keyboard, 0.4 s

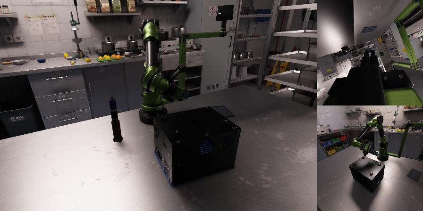R 103 281 709, 59 49 64, -64 -20 74, 7. Camera 524, -1 42 91, 100 3 0

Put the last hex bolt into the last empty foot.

> a59 r4 s33 i1 e20 l13 x2
